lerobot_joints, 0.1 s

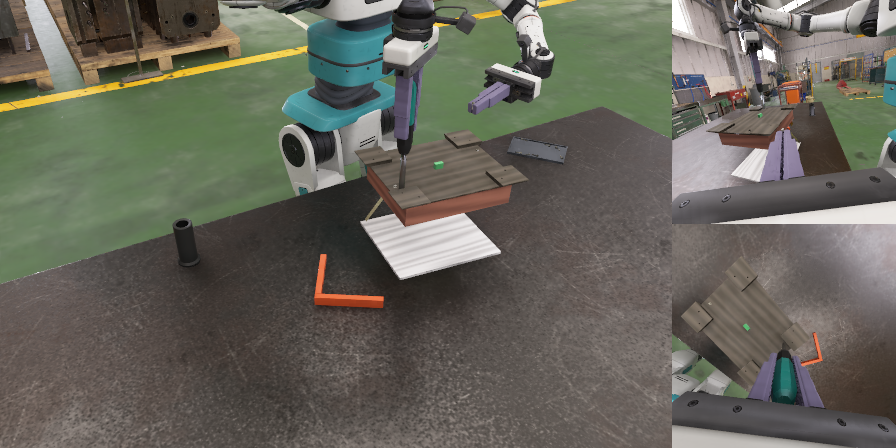R joints 118 54 -109 88 -74 95 13, 491 -336 316, 0 0 -100, 33 -94 0, 27. L joints 40 52 -65 104 -34 41 -94, 399 11 214, 0 -99 -14, -100 0 0, 2. Torso joints 391. Base. Camera 1111 -1067 802, -60 54 -59, 67 74 0
{"right_j1.pos": 118.1, "right_j2.pos": 53.7, "right_j3.pos": -108.8, "right_j4.pos": 88.1, "right_j5.pos": -74.0, "right_j6.pos": 94.9, "right_j7.pos": 13.0, "right_grip.pos": 21, "left_j1.pos": 40.4, "left_j2.pos": 51.9, "left_j3.pos": -65.2, "left_j4.pos": 104.0, "left_j5.pos": -34.1, "left_j6.pos": 41.5, "left_j7.pos": -94.0, "left_grip.pos": 1, "t1.pos": 391.4, "forward.pos": 0.0, "left.pos": 0.0, "turn_left.pos": 0.0}

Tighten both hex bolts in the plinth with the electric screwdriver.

{"right_j1.pos": 118.1, "right_j2.pos": 53.7, "right_j3.pos": -108.7, "right_j4.pos": 88.1, "right_j5.pos": -73.9, "right_j6.pos": 95.0, "right_j7.pos": 13.0, "right_grip.pos": 0, "left_j1.pos": 40.4, "left_j2.pos": 51.9, "left_j3.pos": -65.2, "left_j4.pos": 104.0, "left_j5.pos": -34.1, "left_j6.pos": 41.5, "left_j7.pos": -94.0, "left_grip.pos": 0, "t1.pos": 391.5, "forward.pos": 0.0, "left.pos": 0.0, "turn_left.pos": 0.0}
